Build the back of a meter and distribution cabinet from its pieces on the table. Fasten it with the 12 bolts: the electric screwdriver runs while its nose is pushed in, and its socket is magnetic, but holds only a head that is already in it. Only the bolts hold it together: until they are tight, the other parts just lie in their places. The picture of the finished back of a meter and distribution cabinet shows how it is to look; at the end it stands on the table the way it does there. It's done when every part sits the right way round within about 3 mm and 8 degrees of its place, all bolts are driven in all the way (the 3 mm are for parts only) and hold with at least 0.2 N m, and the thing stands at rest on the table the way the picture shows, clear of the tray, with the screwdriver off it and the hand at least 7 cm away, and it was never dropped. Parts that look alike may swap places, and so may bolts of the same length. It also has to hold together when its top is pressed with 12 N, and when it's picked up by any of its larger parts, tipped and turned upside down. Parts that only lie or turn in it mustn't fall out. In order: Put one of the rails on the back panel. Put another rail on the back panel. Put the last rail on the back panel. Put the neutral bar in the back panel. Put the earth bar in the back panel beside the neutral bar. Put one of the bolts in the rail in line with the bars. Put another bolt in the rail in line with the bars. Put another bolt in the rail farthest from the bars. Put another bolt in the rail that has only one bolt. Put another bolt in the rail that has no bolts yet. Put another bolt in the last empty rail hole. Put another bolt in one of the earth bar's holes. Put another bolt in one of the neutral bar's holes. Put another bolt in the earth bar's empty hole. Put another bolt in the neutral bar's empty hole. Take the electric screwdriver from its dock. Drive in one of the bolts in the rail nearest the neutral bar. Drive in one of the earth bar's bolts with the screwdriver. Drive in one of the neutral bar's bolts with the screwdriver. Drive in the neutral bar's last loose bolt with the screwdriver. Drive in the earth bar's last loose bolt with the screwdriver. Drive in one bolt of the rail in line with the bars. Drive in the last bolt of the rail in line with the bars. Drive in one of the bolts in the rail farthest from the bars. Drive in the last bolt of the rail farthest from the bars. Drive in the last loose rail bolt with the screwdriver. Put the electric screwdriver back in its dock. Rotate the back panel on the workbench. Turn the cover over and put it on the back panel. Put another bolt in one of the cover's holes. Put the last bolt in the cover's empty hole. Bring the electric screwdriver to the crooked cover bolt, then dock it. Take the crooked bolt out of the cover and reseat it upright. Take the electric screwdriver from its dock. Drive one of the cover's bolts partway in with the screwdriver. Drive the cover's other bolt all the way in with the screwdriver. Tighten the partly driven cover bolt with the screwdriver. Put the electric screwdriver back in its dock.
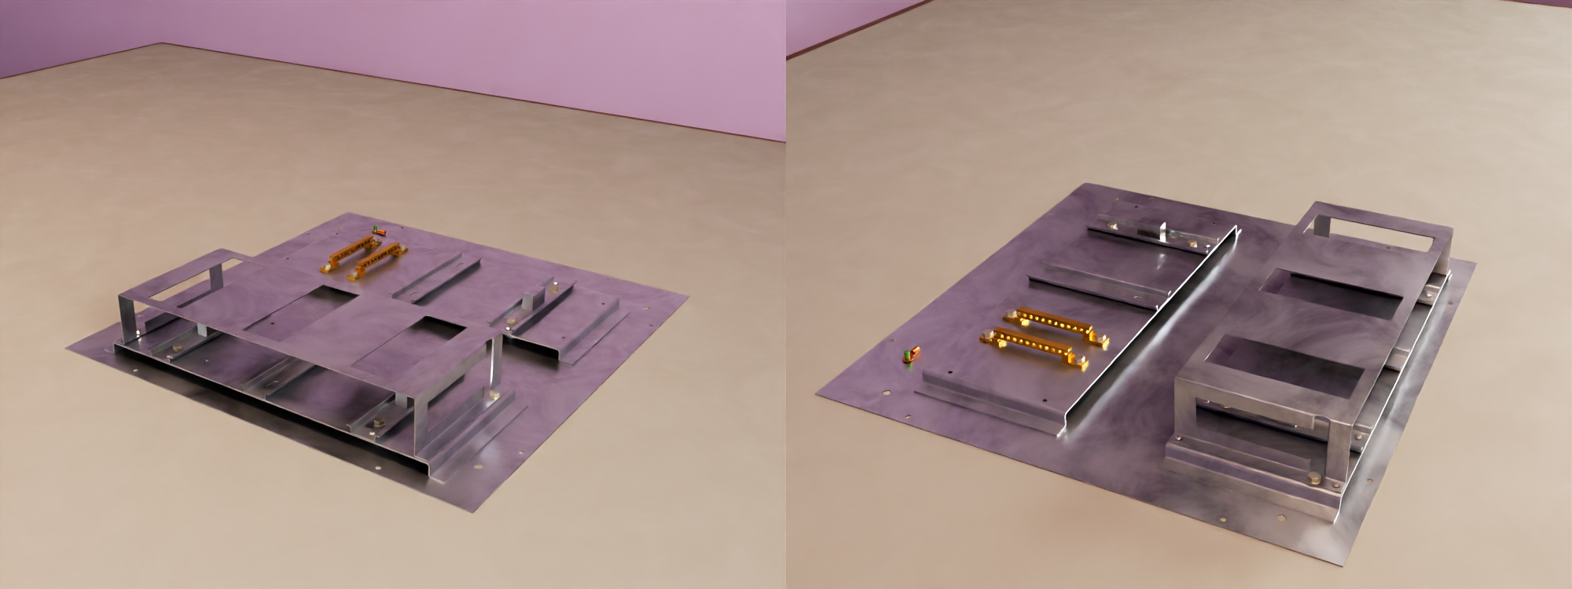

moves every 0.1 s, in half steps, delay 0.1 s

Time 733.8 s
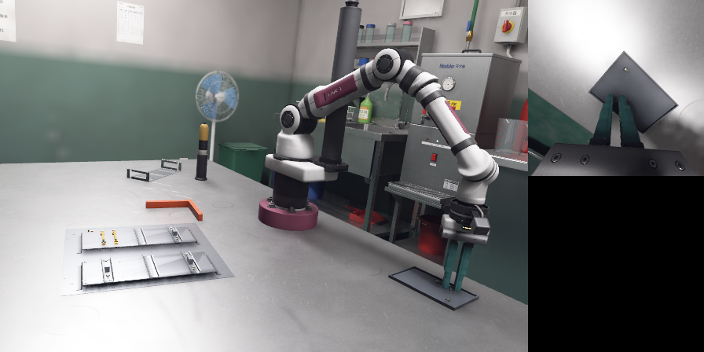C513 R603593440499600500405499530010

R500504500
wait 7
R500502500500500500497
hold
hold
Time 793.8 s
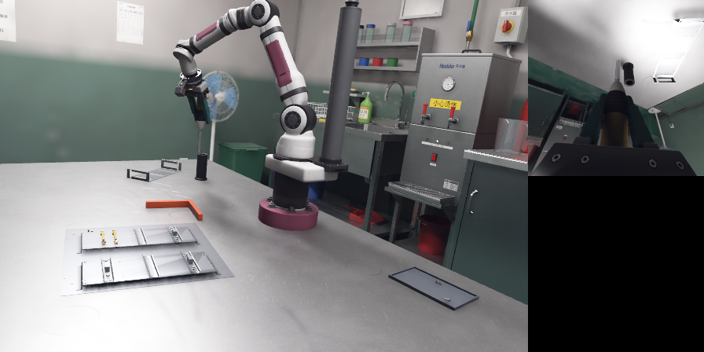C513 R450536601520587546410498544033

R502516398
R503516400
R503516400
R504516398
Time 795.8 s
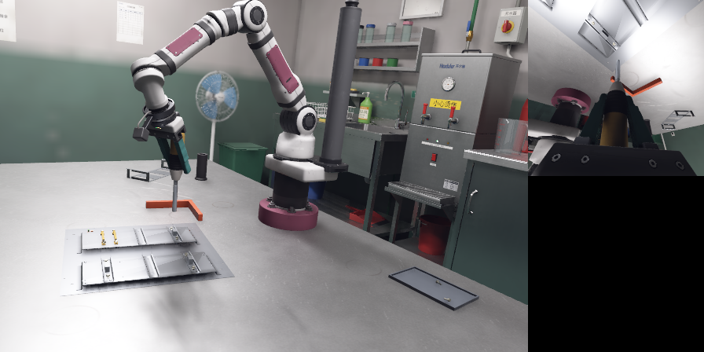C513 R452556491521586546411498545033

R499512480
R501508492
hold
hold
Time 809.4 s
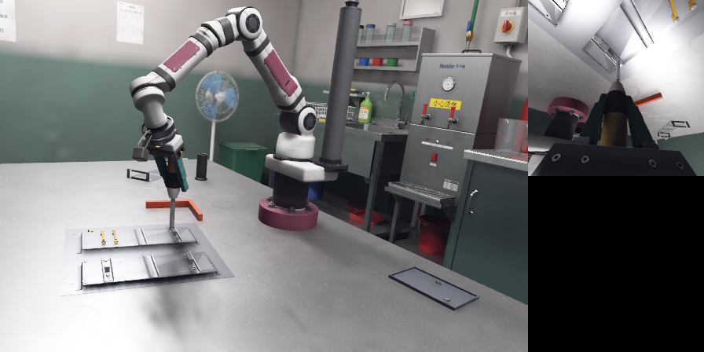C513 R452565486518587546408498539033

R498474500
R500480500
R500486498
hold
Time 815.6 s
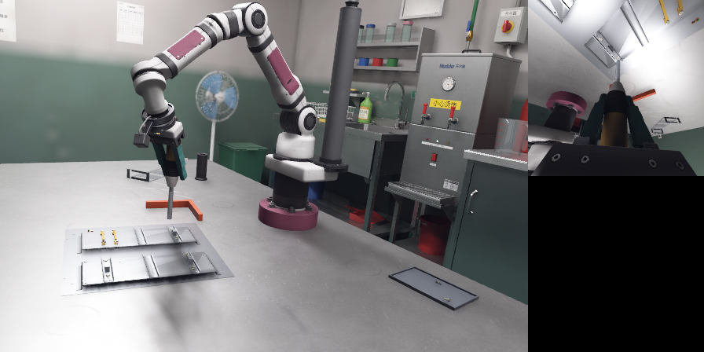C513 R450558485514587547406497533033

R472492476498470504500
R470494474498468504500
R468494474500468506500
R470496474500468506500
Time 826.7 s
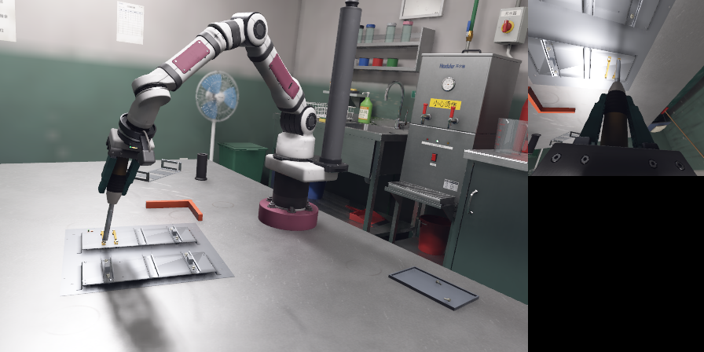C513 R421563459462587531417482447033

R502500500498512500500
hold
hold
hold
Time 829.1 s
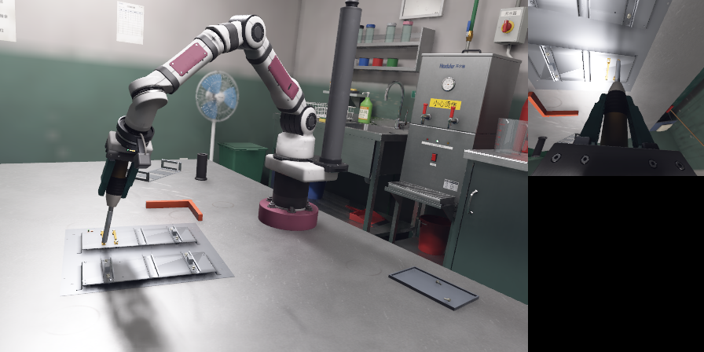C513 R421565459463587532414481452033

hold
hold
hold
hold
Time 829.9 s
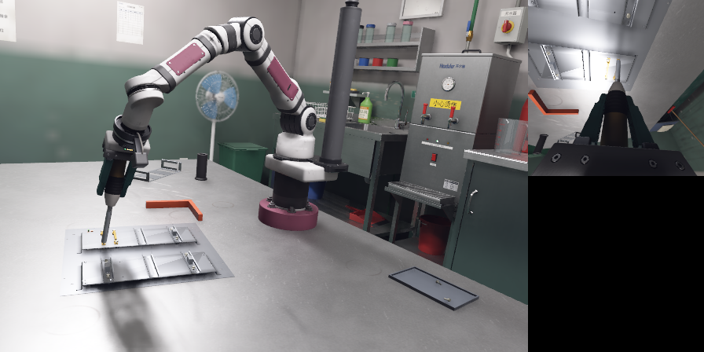C513 R421564458465587534414484452033

R494502494509500493500
R494502494508500495500
R494504494506500494500
R492504495507500492500
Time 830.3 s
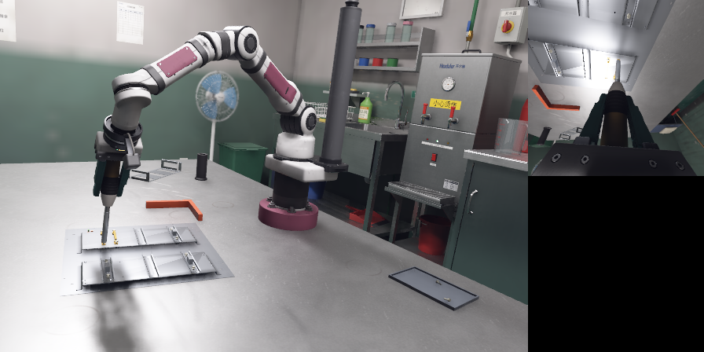C513 R420564457470587539413491452033

R492502493507500492500
R494502494506498494500
R496504496
R498508498
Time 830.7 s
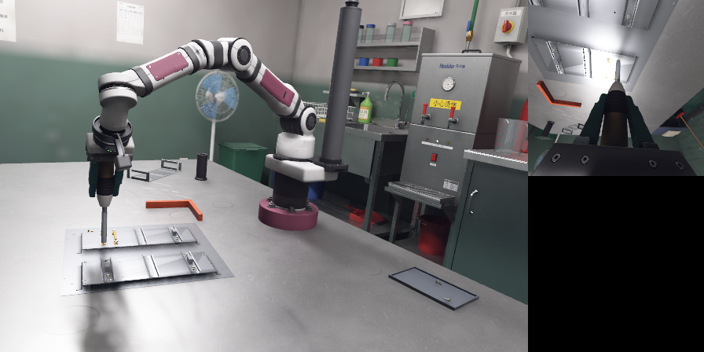C513 R418564455474586544413499451033

R500508500500500500500
hold
R500506500
R500506500
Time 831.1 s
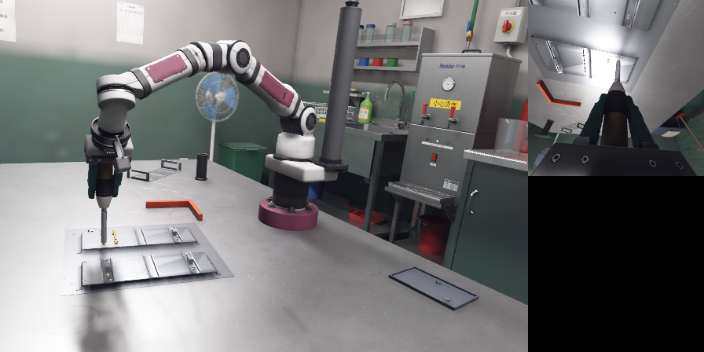C513 R418564455475586544413499451033

R500508500
hold
hold
hold
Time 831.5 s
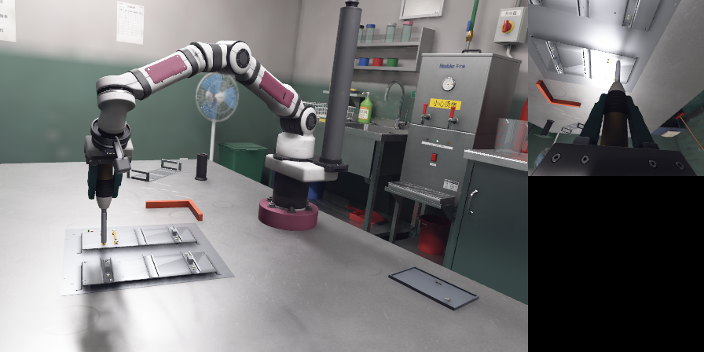C513 R418565455475586544413499451033

hold
hold
R500506500
hold
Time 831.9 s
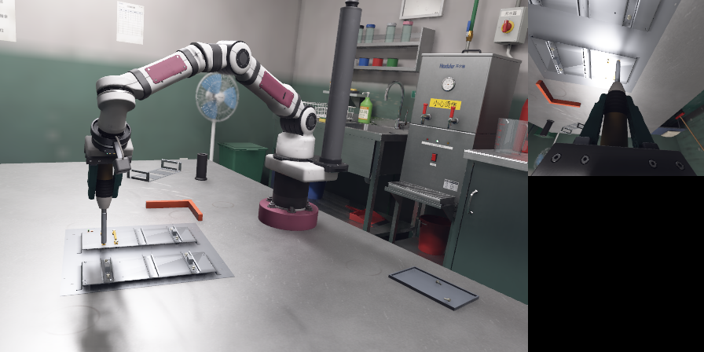C513 R418565455475586544413499451033

R500508500
hold
hold
hold
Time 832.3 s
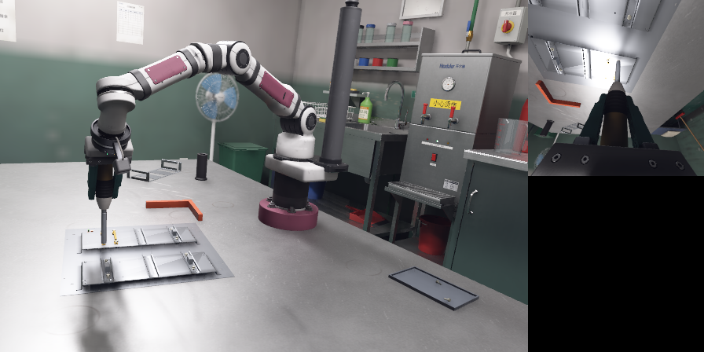C513 R418565455475586544413499451033

hold
hold
hold
R500508500
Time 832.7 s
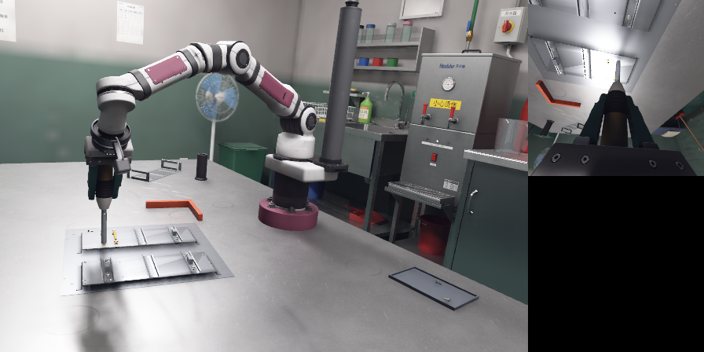C513 R418565455475586544413499451033

hold
hold
hold
hold
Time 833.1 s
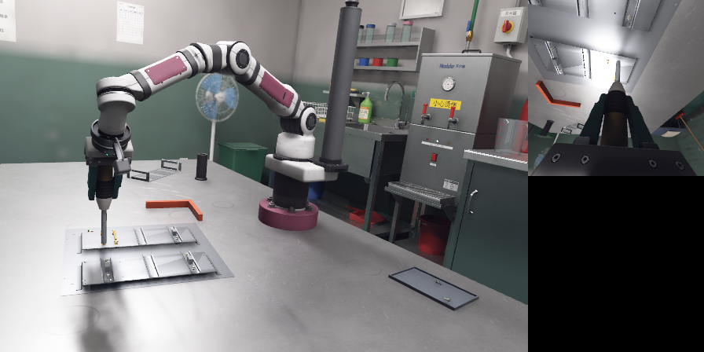C513 R418565455475586544413499451033

hold
hold
R500508500
hold
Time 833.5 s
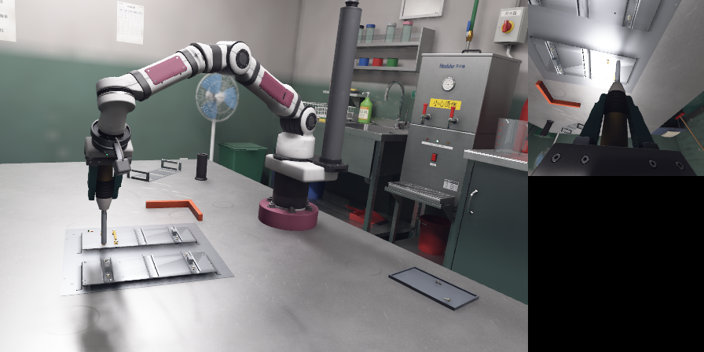C513 R418565455475586544413499451033

hold
hold
hold
hold
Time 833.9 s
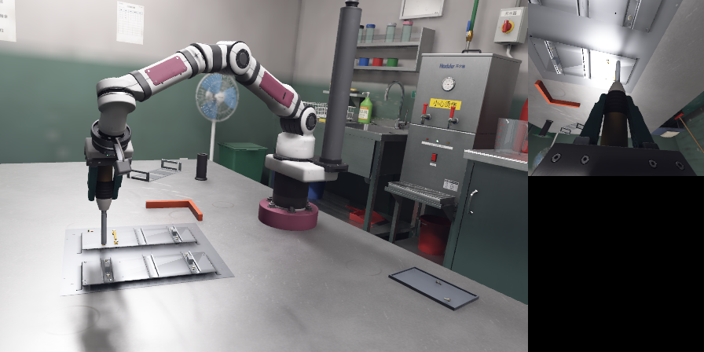C513 R418565455474586544413500450033

R500508500
hold
hold
hold
hold
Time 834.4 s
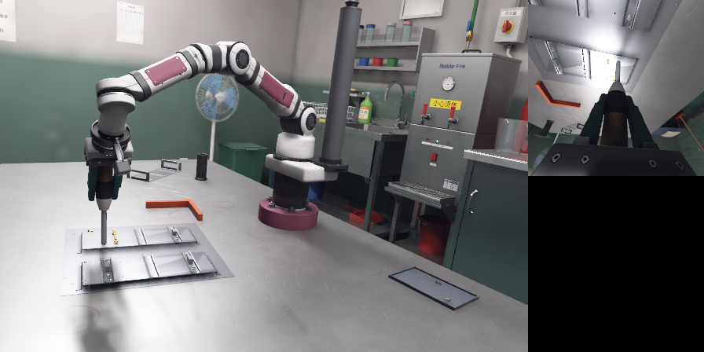C513 R418565455475586544413499451033

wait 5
R500506500
R500502500
R500496500
R500486500
R500480500
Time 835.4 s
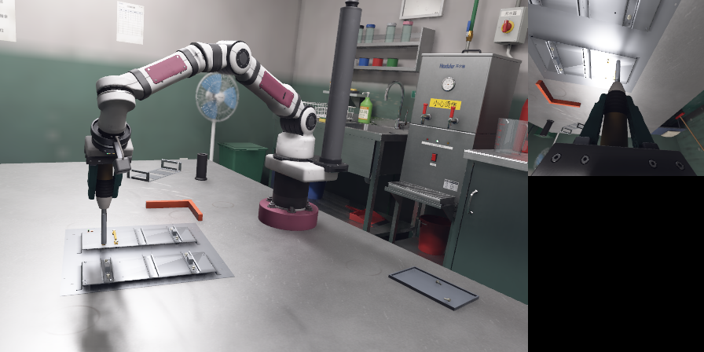C513 R418564455475586544413499451033

R500472500
R500474500
R500482500
R500490500
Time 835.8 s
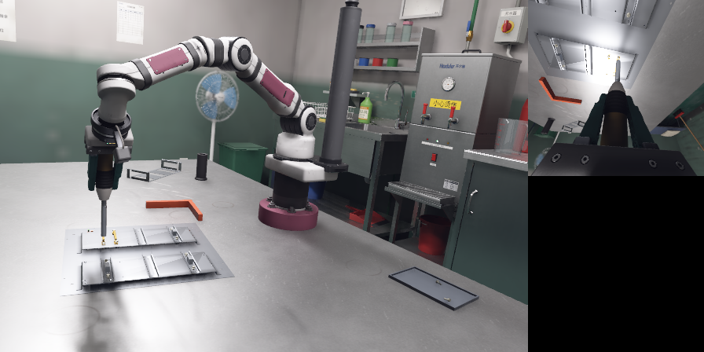C513 R418560455475586544413499451033

hold
hold
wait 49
R502496500500498500500
R504494500500496502500
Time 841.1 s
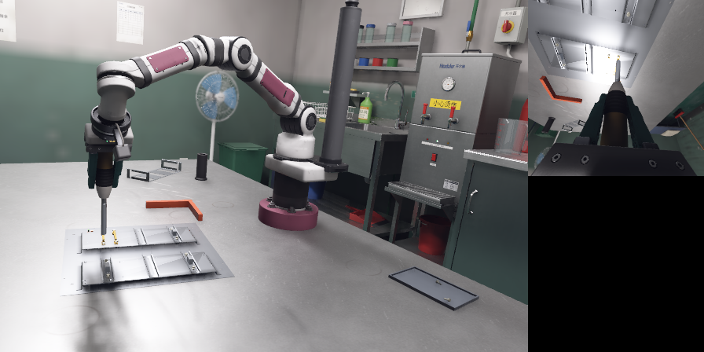C513 R418559455475586544413499451033

R508490501500490504500
R514488503502484504500
R518488503502478506500
R522488504501474508500
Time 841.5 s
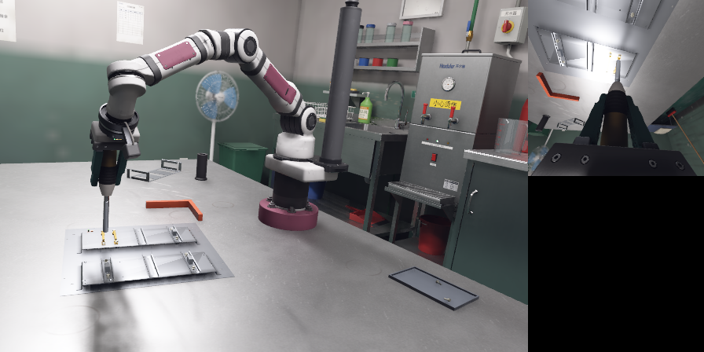C513 R419557455469585542417497444033

R524492506499472508500
R524498506499472508500
R520504503501476508500
R516508503502480506500
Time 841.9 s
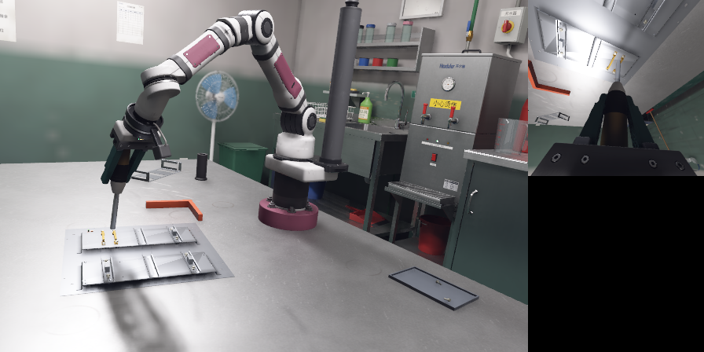C513 R424556456455583534431492428033

R514510501500486504500
R508510501500492502500
R504506500
R502504500
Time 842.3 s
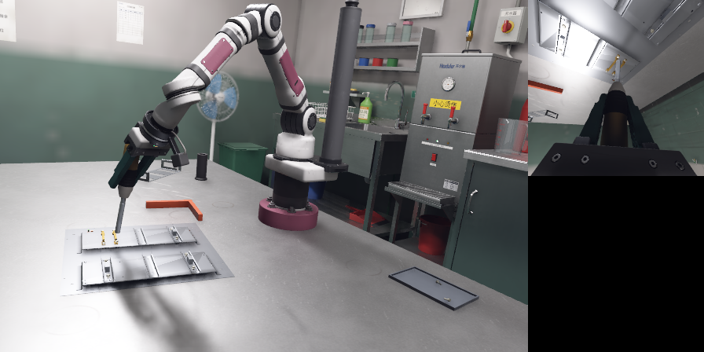C513 R426558456448580529440489421033

hold
hold
hold
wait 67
R500500500500502500500
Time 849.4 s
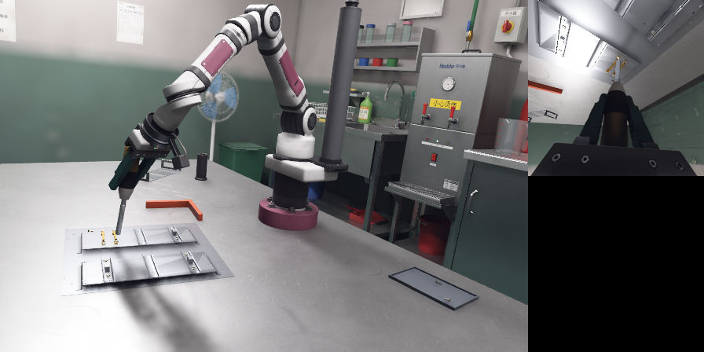C513 R426559457448580529440490421033

R502500502498504500500
R504502504496506502500
R504502504496508504500
R504502504496510504500
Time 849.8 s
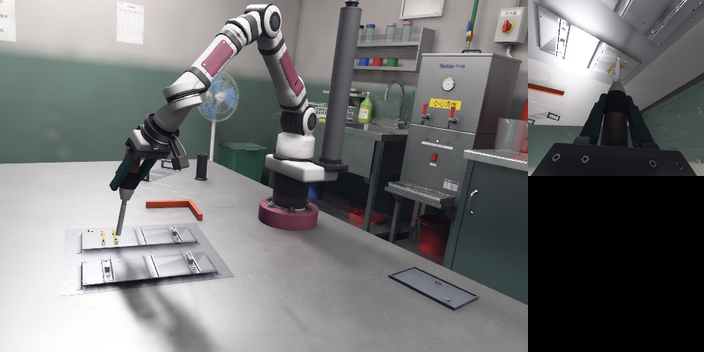C513 R427560457448580529437487423033

R504504504494512502500
R504504504496510502500
R502500502498506502500
R502500500498502500500
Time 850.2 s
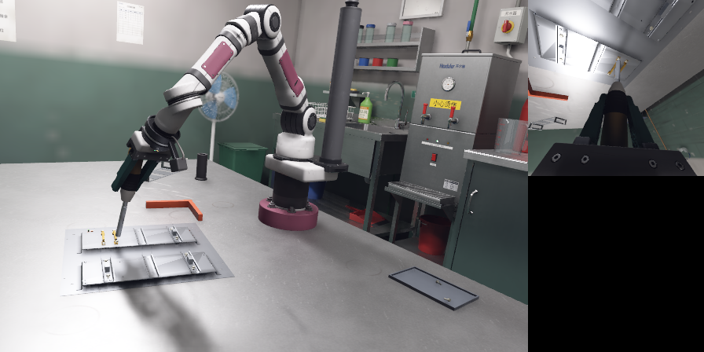C513 R428561458449580530432484428033

hold
R500498500
hold
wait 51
R500500500500504500500
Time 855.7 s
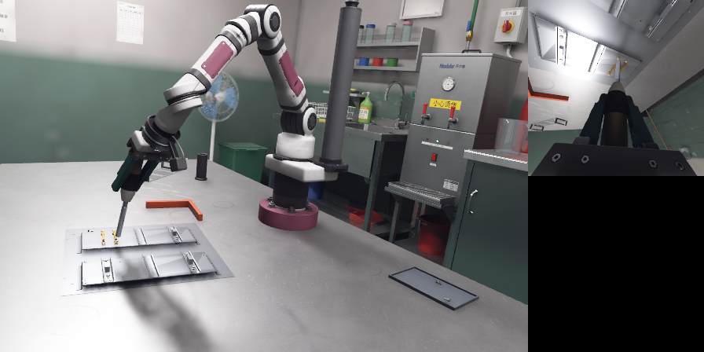C513 R428561458449581530432483429033

R500502500500508500500
R498502498500510500500
R498504498500510498500
R500504498500508498500
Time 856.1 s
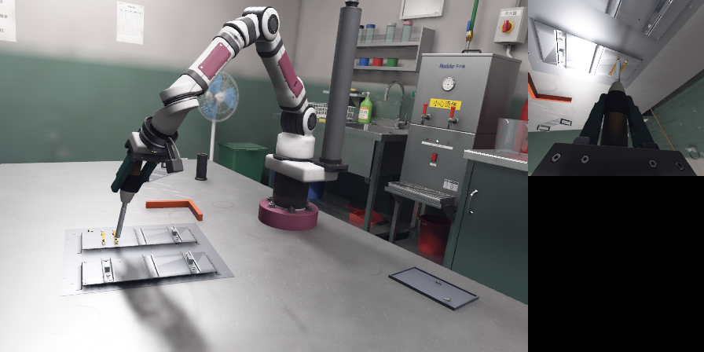C513 R428561458451581533428484432033

hold
hold
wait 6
R500500500
R498502500
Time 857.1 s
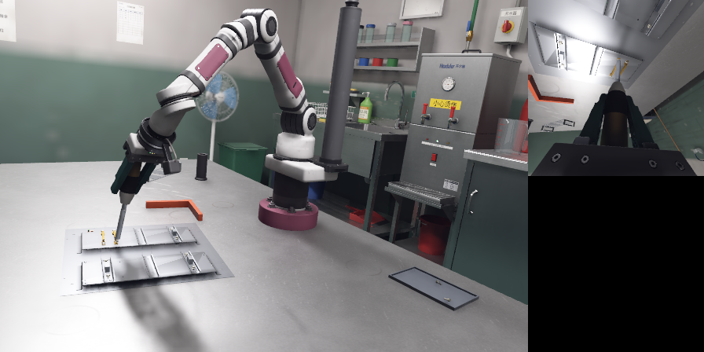C513 R428562458453581534426484435033

R498502500500498500500
hold
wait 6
R500500500
R500502500
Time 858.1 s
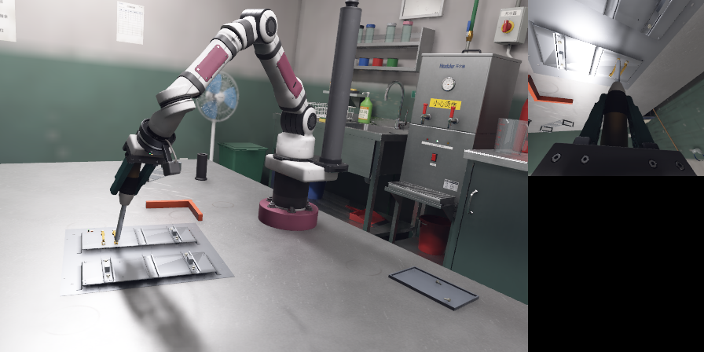C513 R427562458452581534426484434033

R500502500
R500502500
hold
R500502500
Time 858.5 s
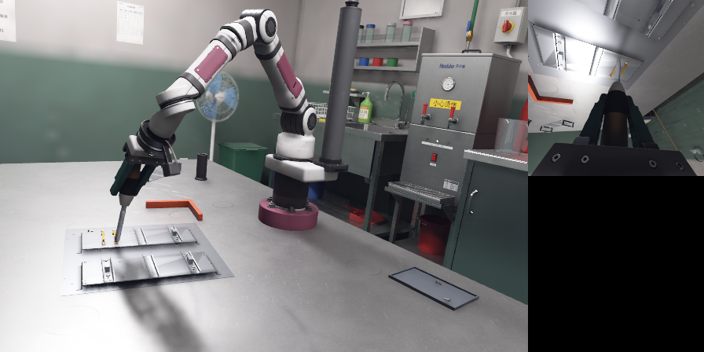C513 R427563458453581534426485434033

R498502500
R498504500
R498506500
R498508500
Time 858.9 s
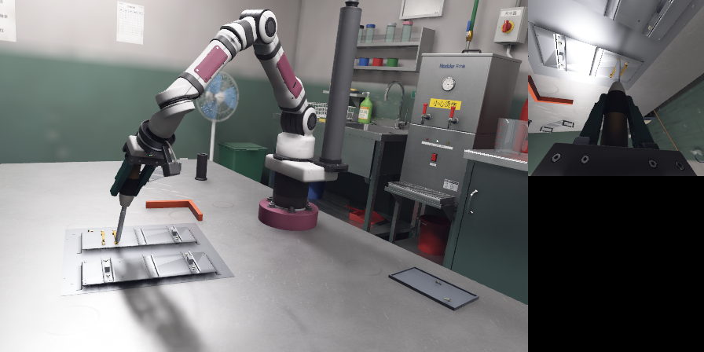C513 R427563458453581534426485434033

hold
hold
hold
hold
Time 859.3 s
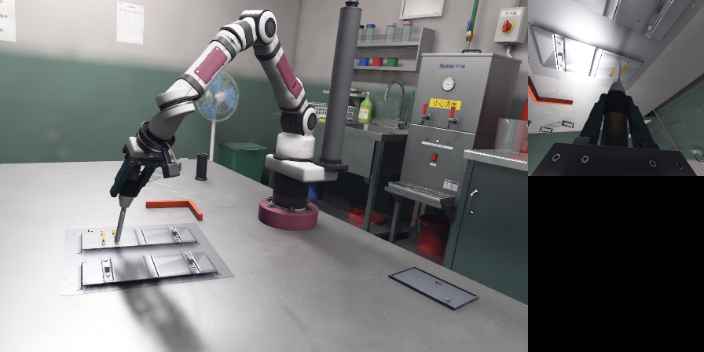C513 R427564458453581534426484434033

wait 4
R498504500
R496502500498500498500
R492502501498500494500
R490502499501500492500
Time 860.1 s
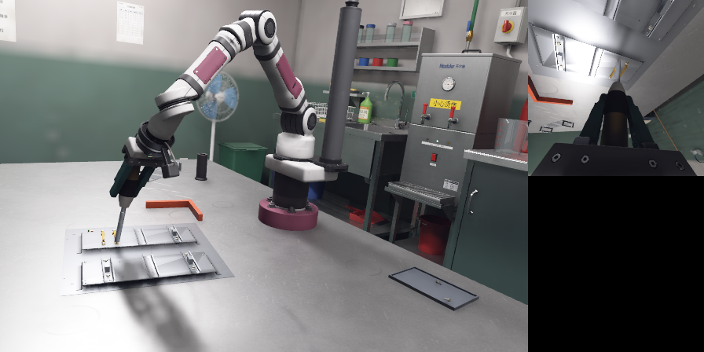C513 R427564458453582534426485434033

R490502499501500492500
R490504499501500492500
R490504499501498492500
R490504499501498492500
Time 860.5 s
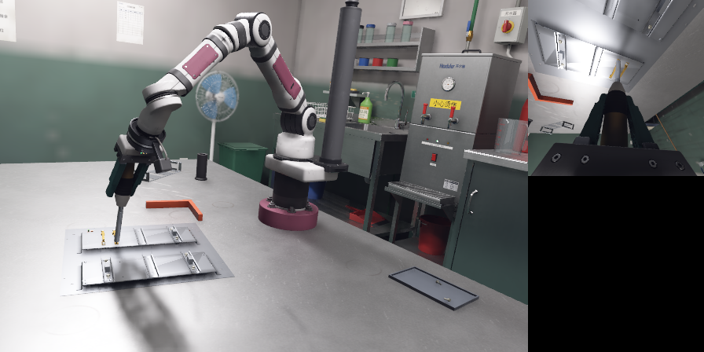C513 R425564458460585535425491435033

R492504499501500492500
R494504500
R498506500
R500508500
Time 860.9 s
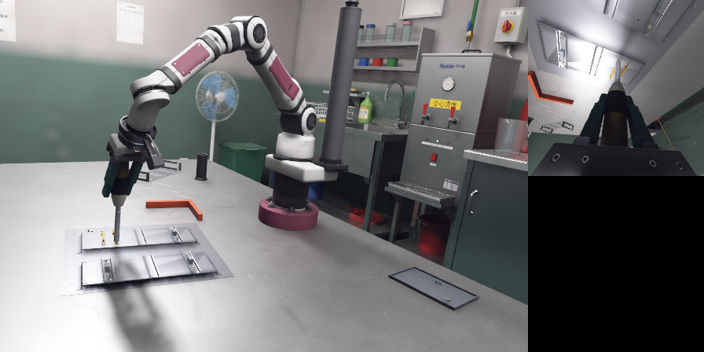C513 R423564458465587535425496434033

hold
R500508500
hold
hold
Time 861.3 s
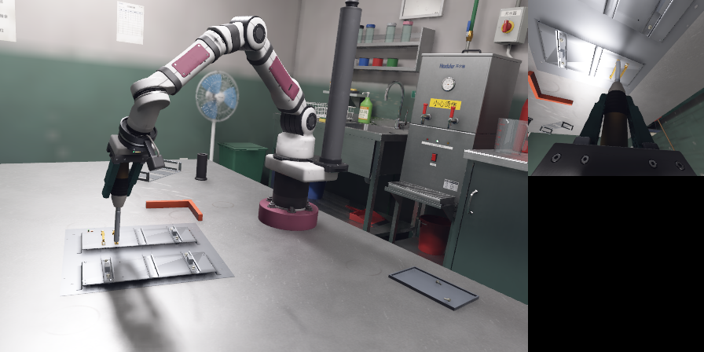C513 R423564458464587535425495434033

hold
hold
R498508502
hold
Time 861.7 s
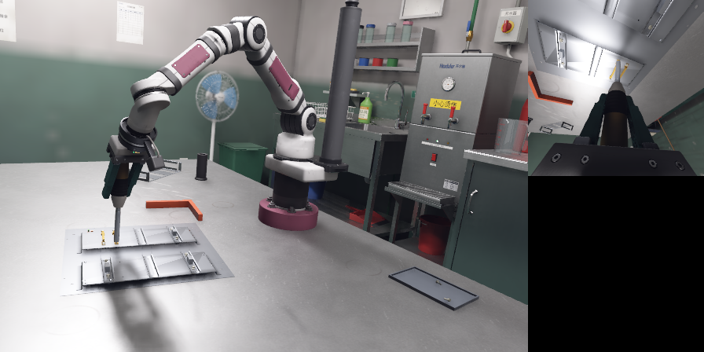C513 R423564458464587535425495434033

hold
R500506500
hold
hold
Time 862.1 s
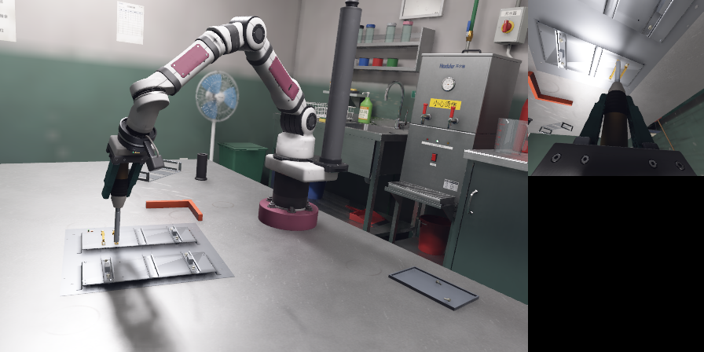C513 R423565458465587535425496434033

R500508500
hold
hold
hold
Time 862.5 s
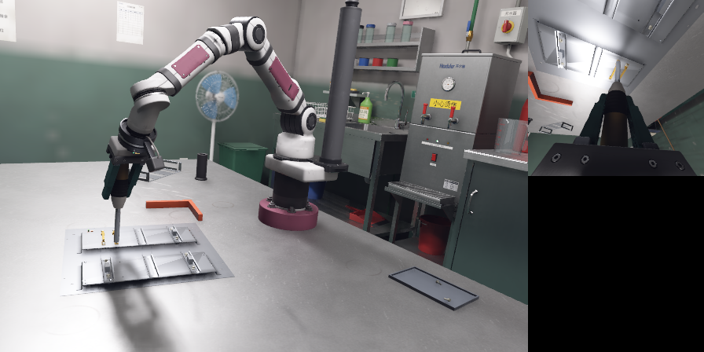C513 R423565458464587535425496434033

R500508502498500500500
hold
hold
hold
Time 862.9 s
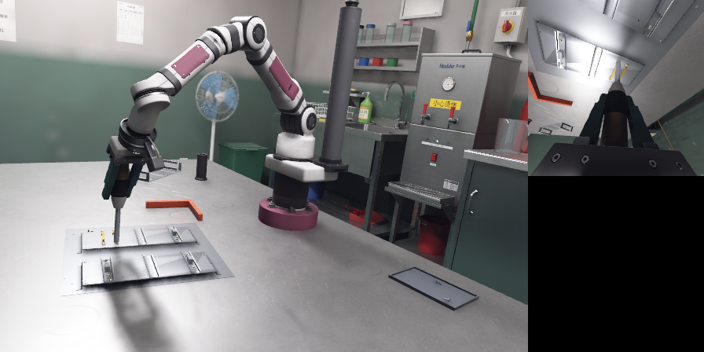C513 R423565458464587534425495434033

hold
R500508500
hold
hold
